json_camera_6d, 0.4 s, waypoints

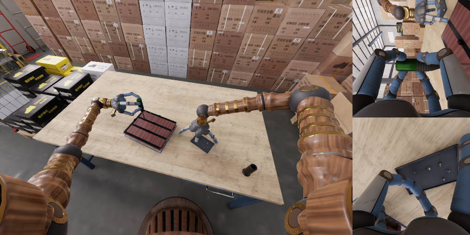R 154 147 936, 0 64 77, -30 73 -61, 0, tips 0 -7 162, 134 0 167, 0 8 162, -134 0 166. L -254 -94 875, 100 1 0, -1 100 8, 41, tips 0 32 177, 31 1 177, -1 -29 177, -30 -1 177. Base. Head 0 50. Camera 834, 0 -64 -77
{"right": {"position": [0.154, 0.147, 0.936], "rotation": [0.954, 0.230, -0.192, -0.300, 0.735, -0.608], "gripper": 0.000, "thumb": [0.000, -0.007, 0.162], "index": [0.134, 0.000, 0.167], "middle": [0.000, 0.008, 0.162], "ring": [-0.134, 0.000, 0.166]}, "left": {"position": [-0.254, -0.094, 0.875], "rotation": [0.004, 0.077, -0.997, -0.008, 0.997, 0.077], "gripper": 0.041, "thumb": [0.000, 0.032, 0.177], "index": [0.031, 0.001, 0.177], "middle": [-0.001, -0.029, 0.177], "ring": [-0.030, -0.001, 0.177]}, "base": [0.000, 0.000, 0.000], "head": [0.001, 0.874]}

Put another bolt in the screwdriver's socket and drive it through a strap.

{"right": {"position": [0.155, 0.154, 0.944], "rotation": [0.954, 0.231, -0.192, -0.300, 0.735, -0.608], "gripper": 0.000, "thumb": [0.000, -0.006, 0.162], "index": [0.135, 0.000, 0.167], "middle": [0.000, 0.006, 0.161], "ring": [-0.135, 0.000, 0.167]}, "left": {"position": [-0.254, -0.094, 0.874], "rotation": [0.003, 0.077, -0.997, -0.008, 0.997, 0.077], "gripper": 0.027, "thumb": [-0.003, 0.010, 0.165], "index": [0.000, -0.018, 0.157], "middle": [0.018, 0.003, 0.157], "ring": [0.002, 0.018, 0.157]}, "base": [0.000, 0.000, 0.000], "head": [-0.002, 0.875]}
